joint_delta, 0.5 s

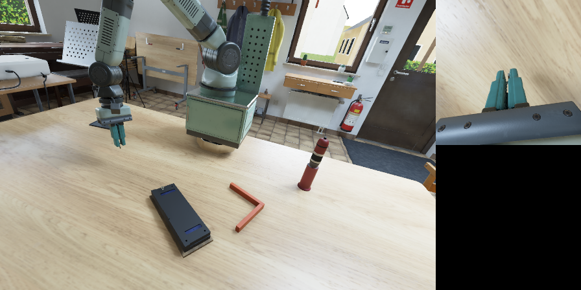R joints 36 45 -2 119 34 21 46, 342 -248 89, 8 16 -98, 89 -45 0, 8. Camera 804 250 458, -84 -25 -49, -35 93 12

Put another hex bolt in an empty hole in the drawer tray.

R154494373552444420632492
